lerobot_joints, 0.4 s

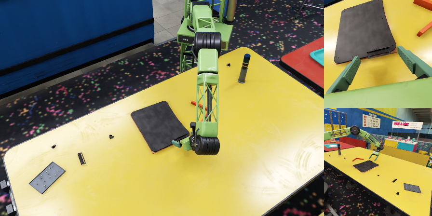R joints -14 70 57 -24 96 154, 963 133 807, -51 -54 -67, -73 69 0, 104. Torso joints 630. Base. Camera 1804 327 1971, -64 -23 -73, -31 95 -3
{"j1.pos": -14.4, "j2.pos": 69.7, "j3.pos": 56.9, "j4.pos": -23.6, "j5.pos": 96.2, "j6.pos": 154.5, "grip.pos": 100, "t1.pos": 630.1, "forward.pos": 0.0, "left.pos": 0.0, "turn_left.pos": 0.0}

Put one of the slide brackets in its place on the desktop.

{"j1.pos": -14.4, "j2.pos": 69.7, "j3.pos": 57.4, "j4.pos": -23.6, "j5.pos": 95.7, "j6.pos": 154.5, "grip.pos": 87, "t1.pos": 630.0, "forward.pos": 0.1, "left.pos": -0.1, "turn_left.pos": 0.0}
